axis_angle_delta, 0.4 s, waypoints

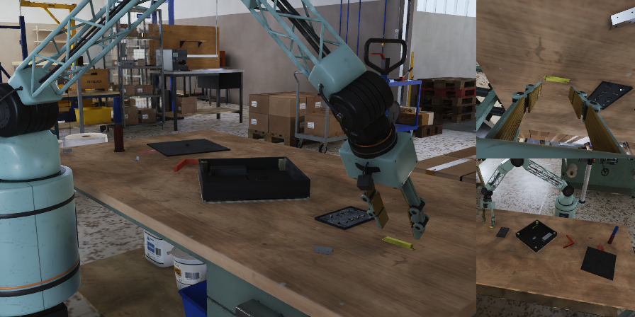R 581 -800 55, 56 5 -83, -8 100 1, 74. Base. Camera -323 -1336 419, 62 75 -22, 77 -64 0

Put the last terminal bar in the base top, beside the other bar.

position: 0.8 -0.1 -0.8; rotation: -0.10 1.00 0.01 29.7
base: 0.0 0.0 0.0
